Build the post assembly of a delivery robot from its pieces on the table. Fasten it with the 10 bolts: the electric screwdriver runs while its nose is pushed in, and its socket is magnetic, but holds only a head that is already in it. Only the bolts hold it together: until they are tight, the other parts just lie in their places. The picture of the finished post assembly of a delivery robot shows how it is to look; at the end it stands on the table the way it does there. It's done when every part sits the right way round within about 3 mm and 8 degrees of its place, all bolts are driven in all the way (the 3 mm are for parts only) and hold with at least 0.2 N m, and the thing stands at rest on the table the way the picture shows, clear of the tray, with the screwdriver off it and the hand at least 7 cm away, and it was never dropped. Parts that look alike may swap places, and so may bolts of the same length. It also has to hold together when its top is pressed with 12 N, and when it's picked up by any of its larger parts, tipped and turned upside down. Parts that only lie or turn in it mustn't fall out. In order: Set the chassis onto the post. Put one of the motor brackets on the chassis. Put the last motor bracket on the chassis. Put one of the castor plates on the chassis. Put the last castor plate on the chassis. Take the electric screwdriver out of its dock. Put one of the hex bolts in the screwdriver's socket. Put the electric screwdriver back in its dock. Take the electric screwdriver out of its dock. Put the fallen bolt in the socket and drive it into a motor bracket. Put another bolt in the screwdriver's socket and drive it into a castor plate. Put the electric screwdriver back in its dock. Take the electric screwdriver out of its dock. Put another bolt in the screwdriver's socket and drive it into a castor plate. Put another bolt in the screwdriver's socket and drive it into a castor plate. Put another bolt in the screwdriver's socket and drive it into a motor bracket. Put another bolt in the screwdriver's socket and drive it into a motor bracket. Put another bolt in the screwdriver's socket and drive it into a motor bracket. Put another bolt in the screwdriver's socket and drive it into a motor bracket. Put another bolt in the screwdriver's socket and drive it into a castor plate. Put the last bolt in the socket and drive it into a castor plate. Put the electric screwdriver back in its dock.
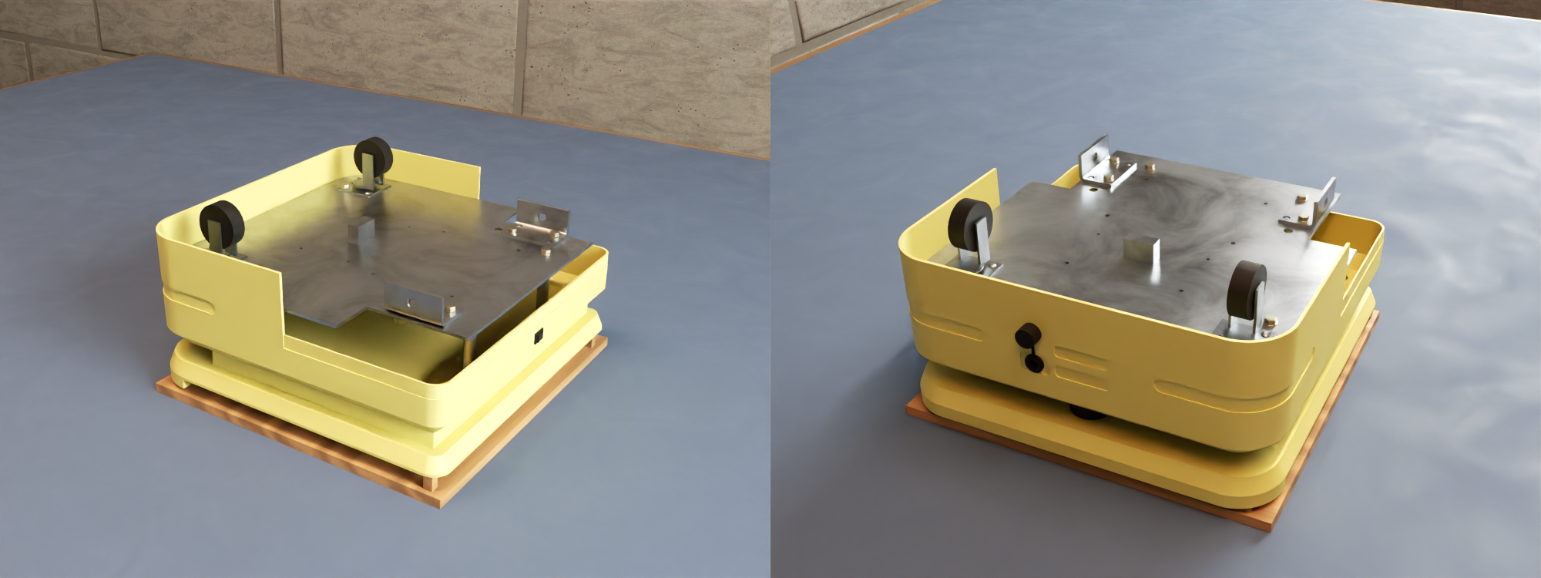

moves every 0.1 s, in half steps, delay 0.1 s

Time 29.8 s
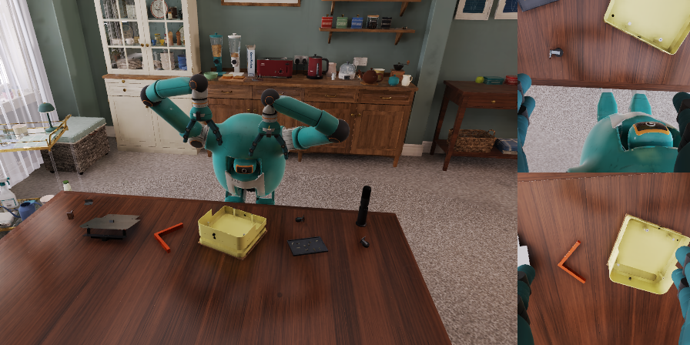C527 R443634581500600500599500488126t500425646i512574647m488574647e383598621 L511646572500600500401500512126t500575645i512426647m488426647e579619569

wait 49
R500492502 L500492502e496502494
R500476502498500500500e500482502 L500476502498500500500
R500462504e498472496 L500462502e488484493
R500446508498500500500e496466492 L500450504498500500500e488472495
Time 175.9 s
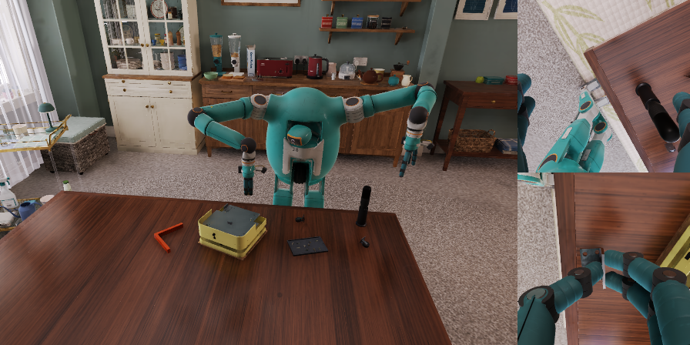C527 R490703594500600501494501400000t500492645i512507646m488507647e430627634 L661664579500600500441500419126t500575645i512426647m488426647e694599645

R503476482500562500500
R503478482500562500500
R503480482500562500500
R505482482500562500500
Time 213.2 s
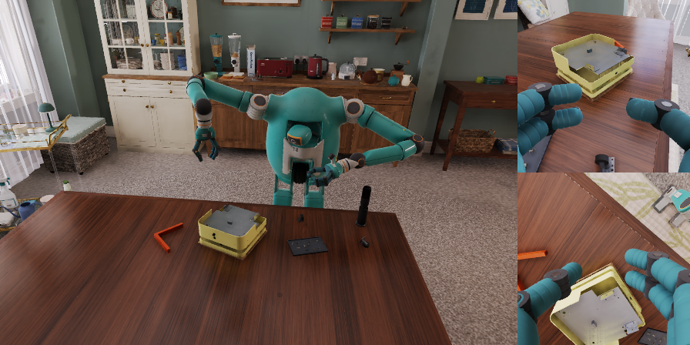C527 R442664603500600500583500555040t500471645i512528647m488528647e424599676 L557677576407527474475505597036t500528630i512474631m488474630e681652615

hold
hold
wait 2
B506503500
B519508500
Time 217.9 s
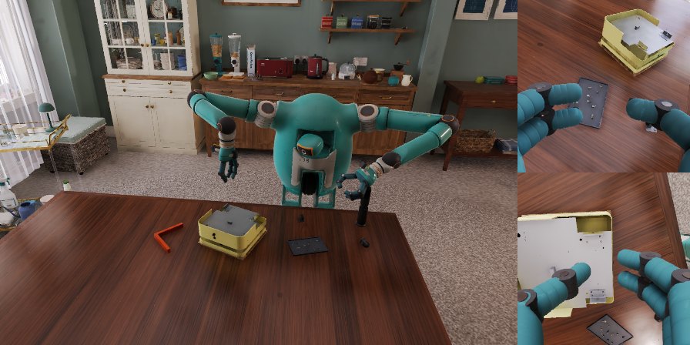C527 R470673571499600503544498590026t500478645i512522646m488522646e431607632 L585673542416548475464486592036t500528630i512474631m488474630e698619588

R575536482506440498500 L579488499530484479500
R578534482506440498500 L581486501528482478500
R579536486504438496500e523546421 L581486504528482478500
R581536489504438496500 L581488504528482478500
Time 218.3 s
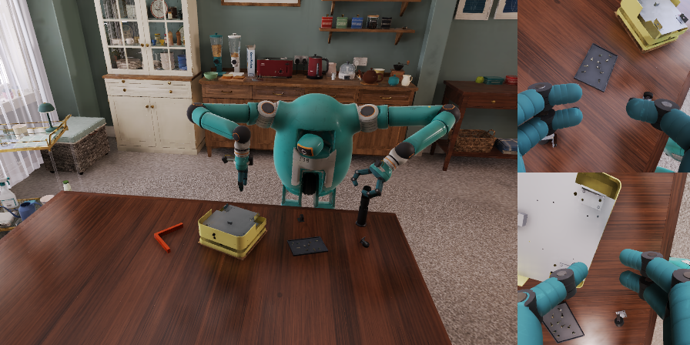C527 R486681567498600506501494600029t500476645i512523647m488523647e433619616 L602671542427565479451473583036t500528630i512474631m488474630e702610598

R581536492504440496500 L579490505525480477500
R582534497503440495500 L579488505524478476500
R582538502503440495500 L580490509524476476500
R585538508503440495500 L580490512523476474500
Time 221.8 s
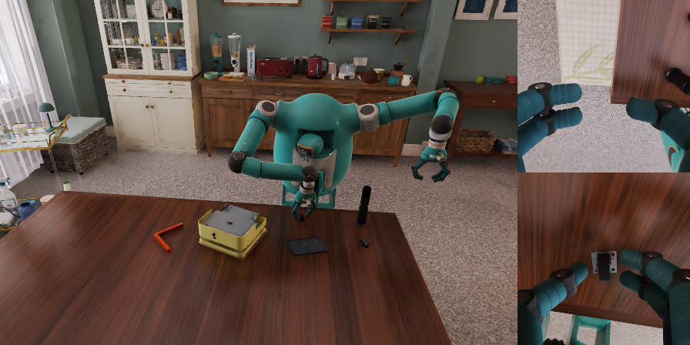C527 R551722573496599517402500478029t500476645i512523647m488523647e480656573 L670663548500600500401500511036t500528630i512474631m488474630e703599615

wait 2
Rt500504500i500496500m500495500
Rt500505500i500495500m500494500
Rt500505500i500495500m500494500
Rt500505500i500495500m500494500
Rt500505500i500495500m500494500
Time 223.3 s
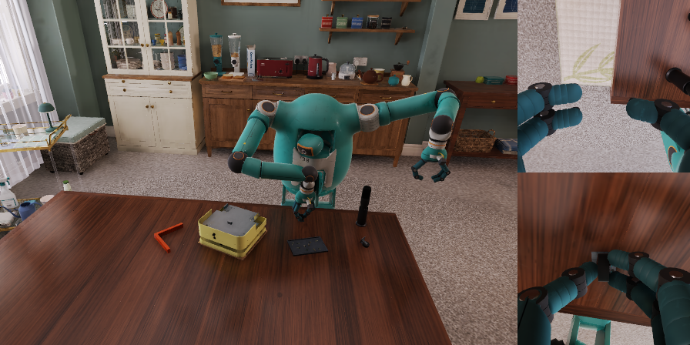C527 R551722573496599517402500478007t500487645i512512647m488511647e480656573 L670663548500600500401500511036t500528630i512474631m488474630e703599615

Rm500490496
hold
hold
R501496499
R501490499
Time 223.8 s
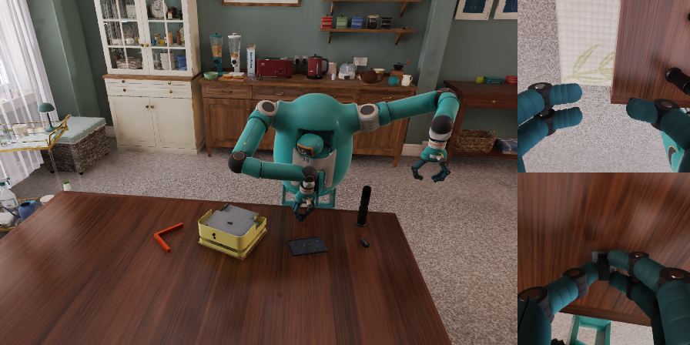C527 R551722573496599517402500478006t500488645i512512646m488511647e480656573 L670663548500600500401500511036t500528630i512474631m488474630e703599615

R501478499
R500470500
R500470500
R499478499i500491497
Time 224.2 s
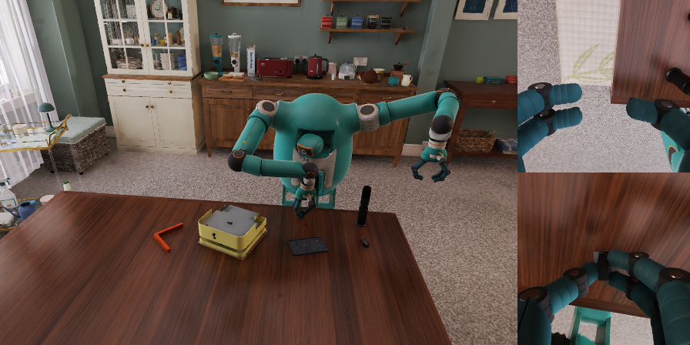C527 R552716573496599517402500478005t500488645i512511646m488510647e480653572 L670663548500600500401500511036t500528630i512474631m488474630e703599615

R500488500503500500500
R500496500
R500500500500500500500
R500500500
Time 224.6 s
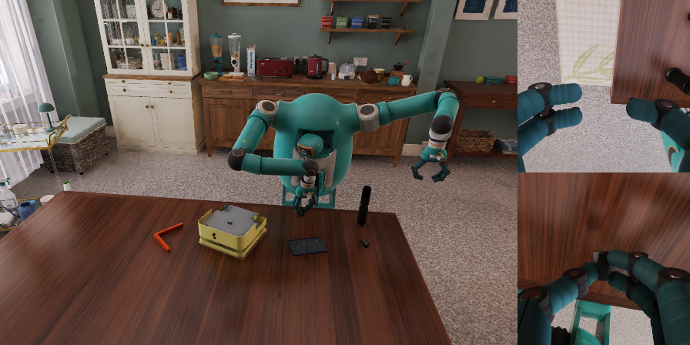C527 R551715573496598518402500478005t500488645i512511647m488510647e480652572 L670663548500600500401500511036t500528630i512474631m488474630e703599615

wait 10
Ri500491496
hold
Rt500510496
hold
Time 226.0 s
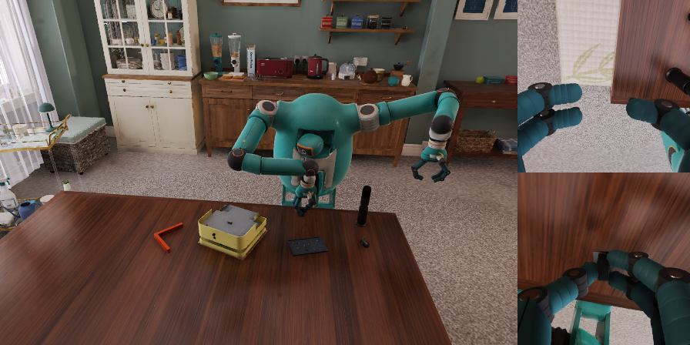C527 R552715573496598517402500479005t500488645i512511646m488510647e480652572 L670663548500600500401500511036t500528630i512474631m488474630e703599615

R495490497499506501500
R485478495498516504500m500490496
R471454491497532505500i500492497
R457432487497546508500
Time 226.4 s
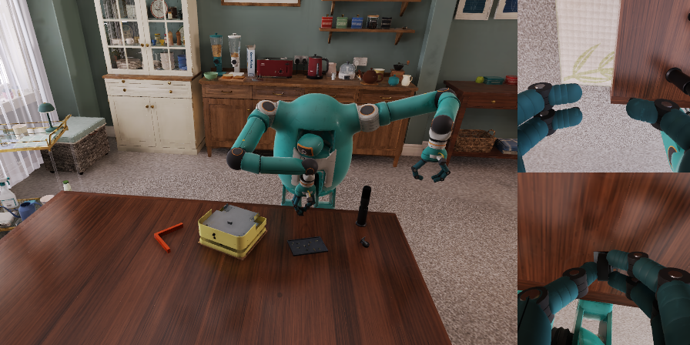C527 R550713572496598517401499484005t500488645i512511646m488510647e478651572 L670663548500600500401500511036t500528630i512474631m488474630e703599615

R447426485497554508500
R444432485495558510500
R444440482495560510500
R443450481495560510500
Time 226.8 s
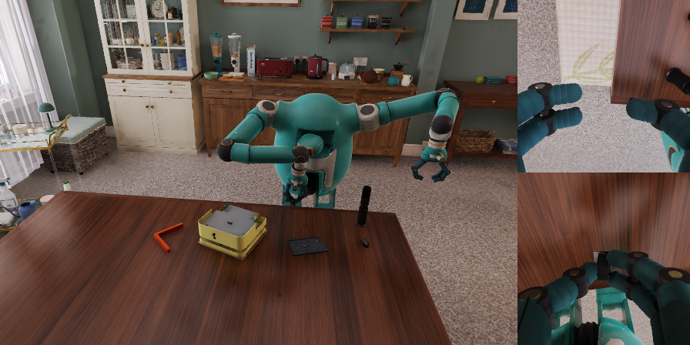C527 R539697569496599515403493524005t500488645i512511646m488510647e468642574 L670663548500600500401500511036t500528630i512474631m488474630e703599615

R442460479495562510500
R443470478495562510500
R445482480495562510500
R446490484495560510500
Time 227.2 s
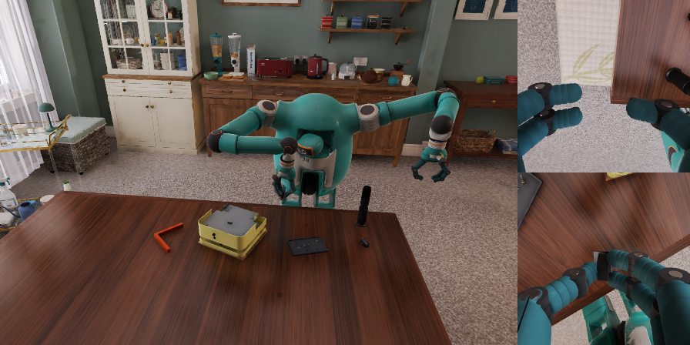C527 R526688564496599512425489566005t500488645i512511646m488510647e458634580 L670663548500600500401500511036t500528630i512474631m488474630e703599615

R446494484495560510500
R444498482494562508500
R443500481494562508500
R442498482494562508500
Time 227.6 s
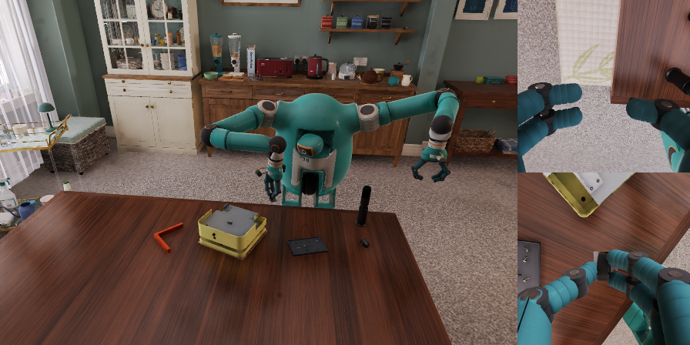C527 R514687561495599511464488593005t500488645i512511646m488510647e450631587 L670663548500600500401500511036t500528630i512474631m488474630e703599615

R443498481493560507500
R443498481493560507500
R443500481494562505500
R445500480494562505500
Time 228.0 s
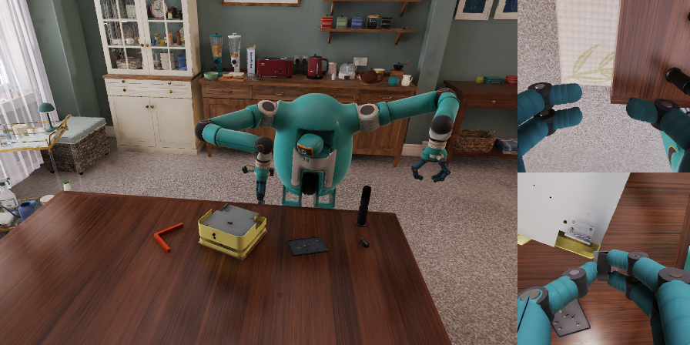C527 R501686556494600508511493599005t500488645i512511646m488510647e444628595 L670663548500600500401500511036t500528630i512474631m488474630e703599615

R445498480494560505500
R444498482494562505500
R444500482493562504500
R444500482491560505500e486484526
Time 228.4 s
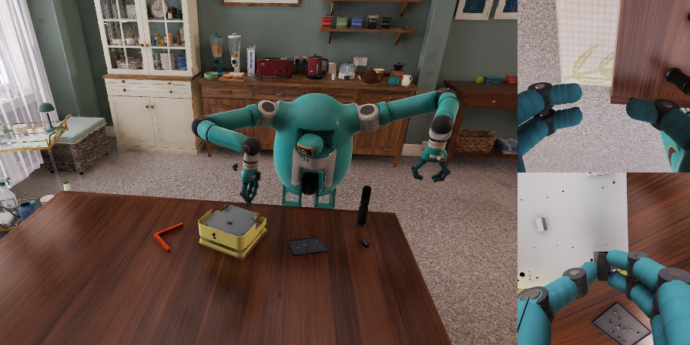C527 R489686552494600506556498583005t500488645i512511646m488510647e439626601 L670663548500600500401500511036t500528630i512474631m488474630e703599615

R444500482493560504500
R443502481493562504500
R443506481493562504500
R445506480493562504500
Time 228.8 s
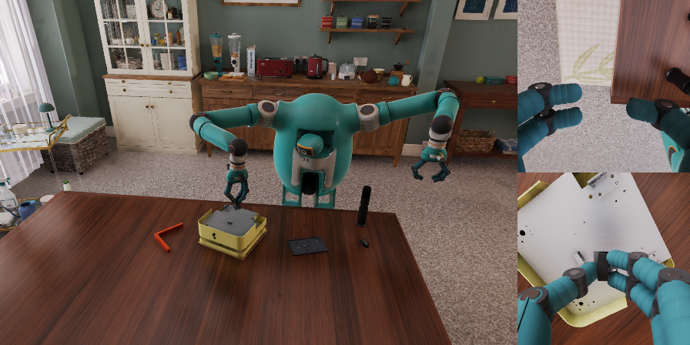C527 R476686548494600504587504548005t500488645i512511646m488510647e437624607 L670663548500600500401500511036t500528630i512474631m488474630e703599615

R443504481493562501500
R442504482493562501500
R443502484491562502500
R446500484491560502500
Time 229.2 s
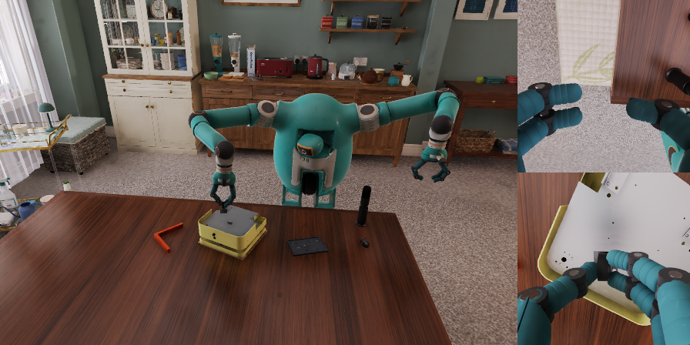C527 R464687544493600501600507502005t500488645i512511646m488510647e435624610 L670663548500600500401500511036t500528630i512474631m488474630e703599615

R447506483493556501500
R451514484493552501500
R465526488496536501500
R485536495499516501500
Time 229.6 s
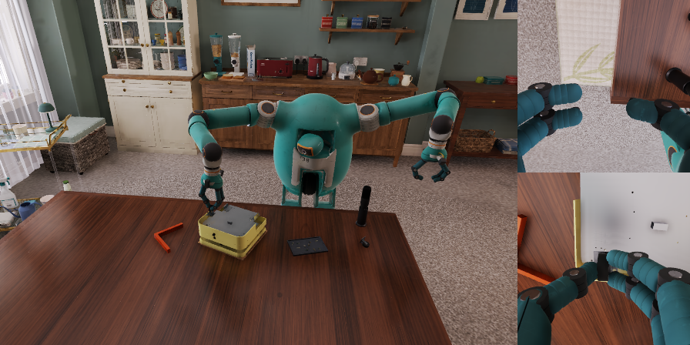C527 R452689540493600499591506459005t500488645i512511646m488510647e434624612 L670663548500600500401500511036t500528630i512474631m488474630e703599615

R499534499
R500522497
R499512499
R500506500
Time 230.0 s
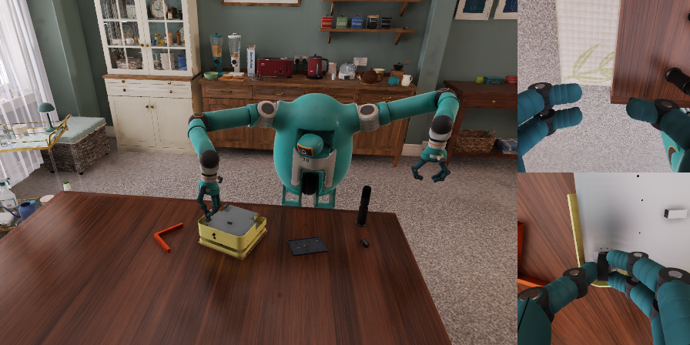C527 R450696539492600499588506453005t500488645i512511646m488510647e435627611 L670663548500600500401500511036t500528630i512474631m488474630e703599615

hold
hold
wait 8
R500502500
R499504499
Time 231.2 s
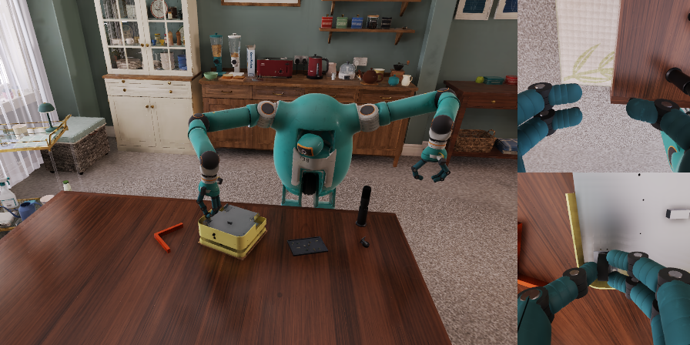C527 R450696539492600499588506453005t500488645i512511646m488510647e435627611 L670663548500600500401500511036t500528630i512474631m488474630e703599615

R496510498501500501500
R496514498
R497512500501500501500
R499508499501500501500
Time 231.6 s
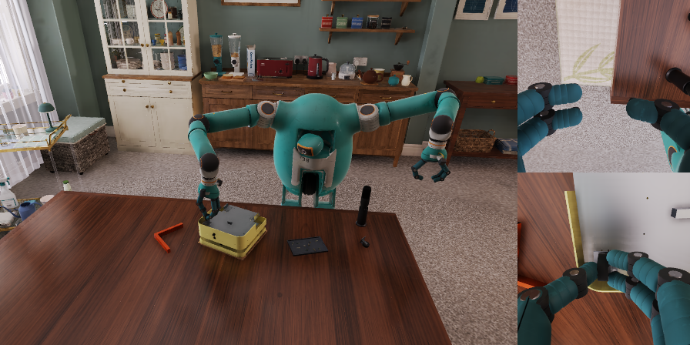C527 R449699539491600499588507453005t500488645i512511646m488510647e435628610 L670663548500600500401500511036t500528630i512474631m488474630e703599615

hold
hold
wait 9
R500502500501498501500
R500504500
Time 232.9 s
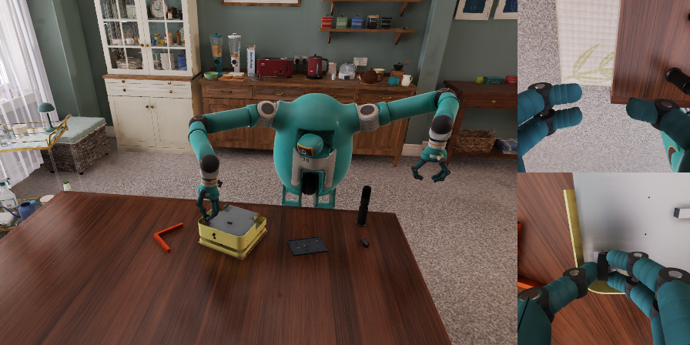C527 R449699539491600500588508453005t500488645i512511646m488510647e435629610 L670663548500600500401500511036t500528630i512474631m488474630e703599615

R500504500
R500504500
R500504500
R500504500i500491496
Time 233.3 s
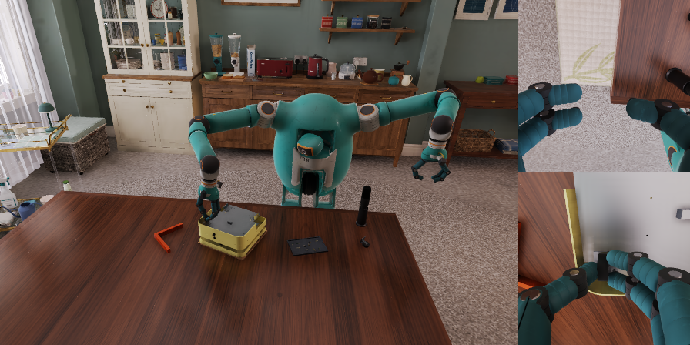C527 R449700539490600500588509454005t500488645i512511646m488510647e435629609 L670663548500600500401500511036t500528630i512474631m488474630e703599615

hold
R500502500
hold
hold
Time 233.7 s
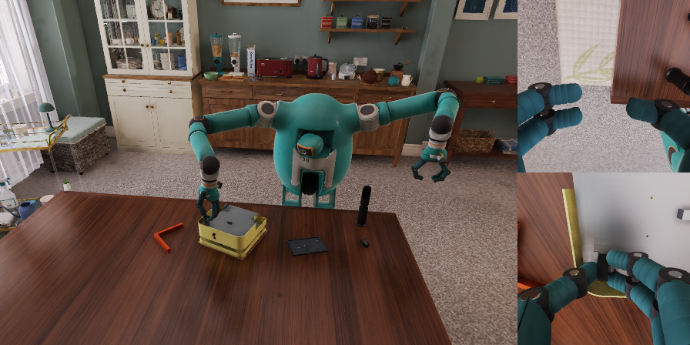C527 R449701539490600500588509454005t500488645i512511646m488510647e435630609 L670663548500600500401500511036t500528630i512474631m488474630e703599615

hold
hold
hold
hold
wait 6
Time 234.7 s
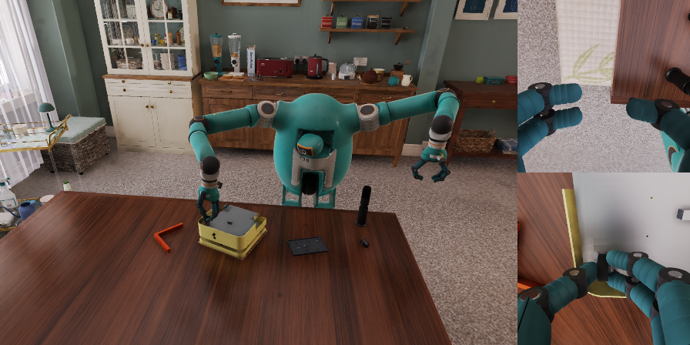C527 R449701539490600500588509454005t500488645i512511646m488510647e435630609 L670663548500600500401500511036t500528630i512474631m488474630e703599615

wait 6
Rt500509496i500493497m500492497
Rt500504499i500497499m500497499
Rt500499500i500501500m500501500
Rt500498500i500502500m500502500
Rt500497500i500503500m500503500
Rt500496500i500504500m500504500
Rt500495500i500505500m500506500
Rt500497500
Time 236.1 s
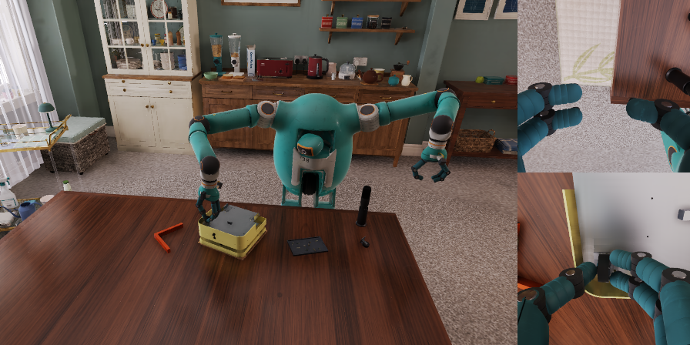C527 R449701539490600500588509454013t500484645i512514646m488514647e435630609 L670663548500600500401500511036t500528630i512474631m488474630e703599615

Ri500502500
hold
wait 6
R501498501
R501492501
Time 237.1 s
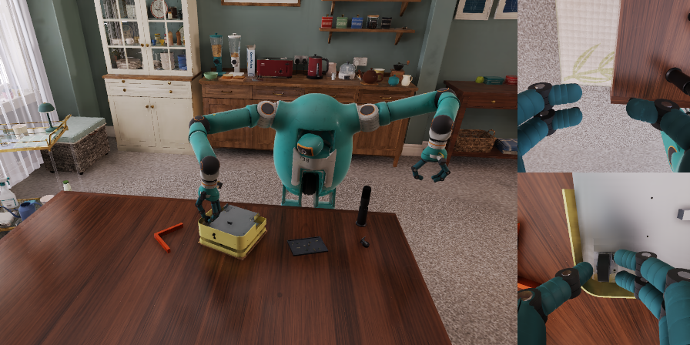C527 R449701539490600500588509454019t500481645i512518646m488518647e435630609 L670663548500600500401500511036t500528630i512474631m488474630e703599615

R500480500t500491500i500508500m500508499
R501468499t500490500i500510500m500510499e499478499
R501452499m500508500
R501436499t500496500
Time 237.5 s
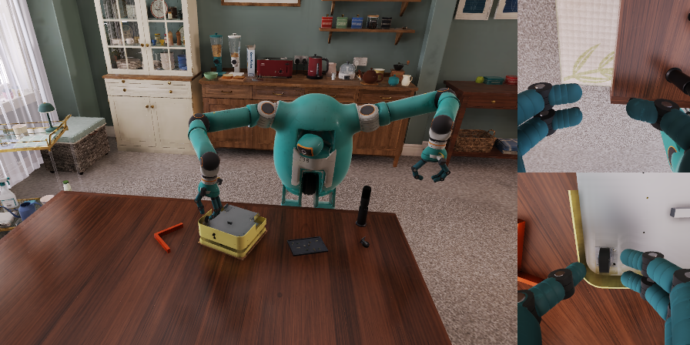C527 R449695539490600500588509454035t500473645i512525646m488525646e435627610 L670663548500600500401500511036t500528630i512474631m488474630e703599615

R500436500
R501454499501500499500
R501472499
R500488500
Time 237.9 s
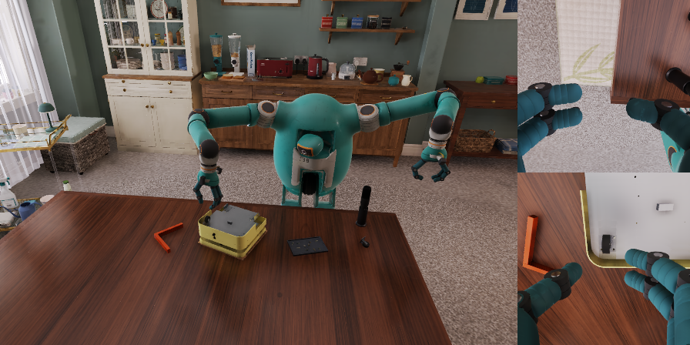C527 R450683538491600500588508454039t500471645i512528646m488527647e435622610 L670663548500600500401500511036t500528630i512474631m488474630e703599615

hold
hold
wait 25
B500499500
B500497500
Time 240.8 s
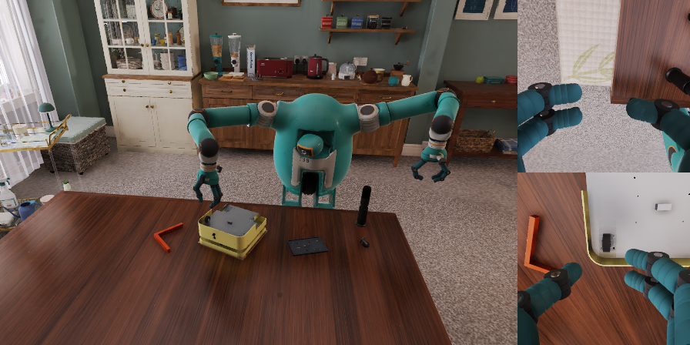C527 R450683539491600501588509454039t500471645i512528646m488527647e435621610 L670663548500600500401500511036t500528630i512474631m488474630e703599615

B501493500
B501489500
B502486500
B502483500
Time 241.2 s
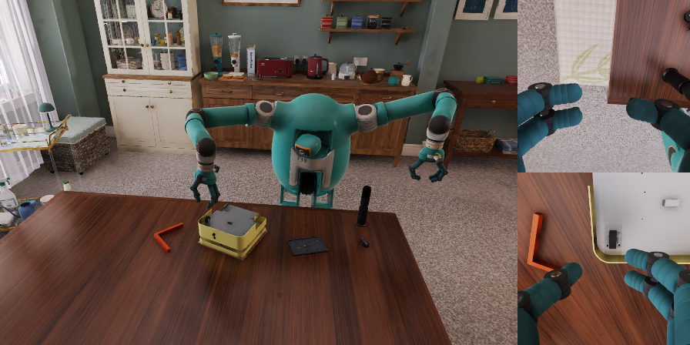C527 R446683539491600501588509454039t500471645i512528646m488527647e432621610 L666663548500600500401500511036t500528630i512474631m488474630e700599615

B502479500
B503476500
B503474501
B503472501
